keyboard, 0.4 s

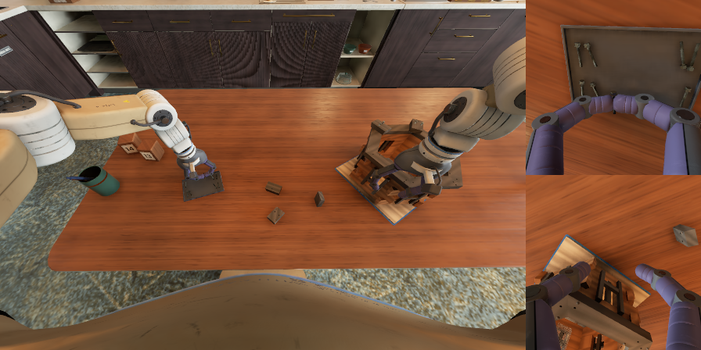R 339 408 234, 0 100 0, -92 0 38, 48, tips 0 -33 146, 0 32 147. L -220 554 375, 11 99 5, -92 11 -37, 0, tips 0 7 129, 0 -6 130. Base. Head 0 55. Camera 580, 0 82 57, 100 0 0

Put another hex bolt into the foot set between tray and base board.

L> r3
